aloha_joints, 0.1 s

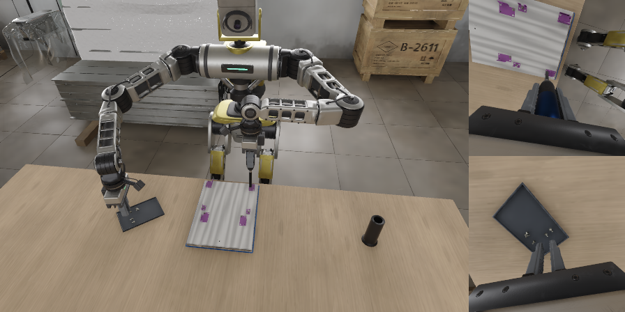R joints 74 42 -86 64 -98 79 -79, 543 -322 814, 0 0 -100, 98 19 0, 13. L joints 82 32 -85 118 -95 94 -3, 354 81 921, 0 0 -100, -100 -4 0, 31. Torso joints 392. Base. Camera 1140 176 1590, -76 -15 -63, -17 99 -3
[1.436, 0.565, -1.482, 2.060, -1.664, 1.641, -0.046, 0.28, 1.285, 0.739, -1.494, 1.115, -1.707, 1.373, -1.387, 0.12, 0.392, 0.000, 0.000, 0.000]

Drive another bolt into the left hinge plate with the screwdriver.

[1.427, 0.562, -1.490, 2.054, -1.677, 1.633, -0.049, 0.00, 1.294, 0.749, -1.479, 1.140, -1.712, 1.399, -1.078, 0.12, 0.392, 0.000, 0.000, 0.000]
